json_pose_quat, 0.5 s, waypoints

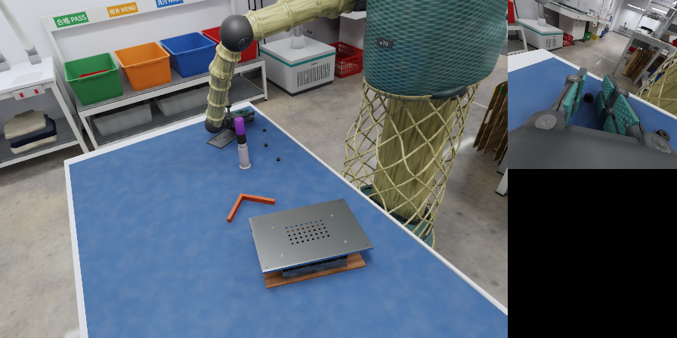R 407 -573 33, -95 -20 -26, -21 98 0, 28. Base. Camera 1188 669 831, -42 -67 -61, -80 59 -9
{"arm": {"position": [0.407, -0.573, 0.033], "rotation": [0.607, 0.082, -0.788, 0.063], "gripper": 0.028}, "base": [0.000, 0.000, 0.000]}

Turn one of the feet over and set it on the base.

{"arm": {"position": [0.389, -0.577, 0.035], "rotation": [0.357, 0.098, -0.928, 0.037]}}
